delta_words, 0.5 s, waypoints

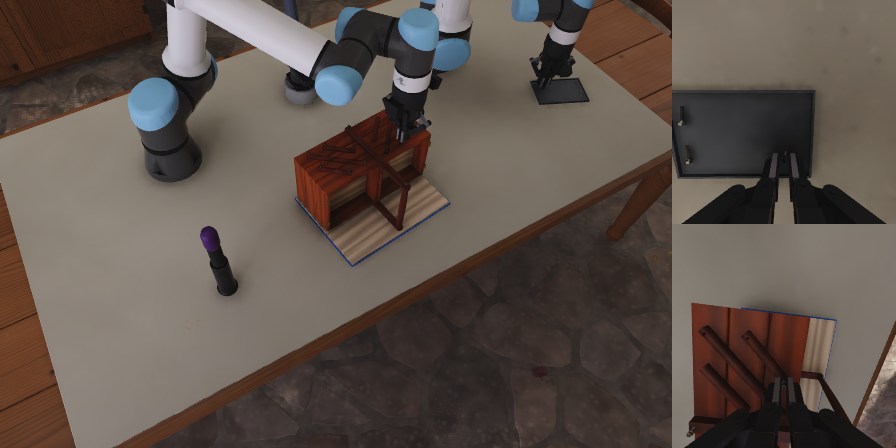R 155 914 856, 0 100 0, 68 0 -73, 5. L 614 1089 1230, 0 100 0, -100 0 -8, 10. Camera 1119, 0 83 55, 100 0 0

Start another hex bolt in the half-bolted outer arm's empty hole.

R down 2 near 1 ccw 53 close 5 L right 0 close 10
